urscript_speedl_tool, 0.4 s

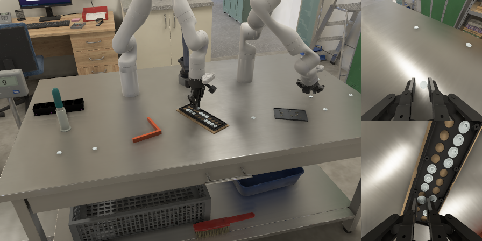R 59 725 1270, -1 100 1, -53 1 -85, 17. L 647 728 1397, 41 71 57, 81 1 -58, 26. Camera 778, -1 54 84, 100 2 0

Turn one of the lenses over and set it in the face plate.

speedl(in_tool([-0.001, 0.000, 0.027, 0.00, 0.00, -0.09]), a=5) # right
rq_move(216) # right
speedl(in_tool([0.000, 0.000, 0.000, 0.00, 0.00, 0.00]), a=5) # left
rq_move(178) # left
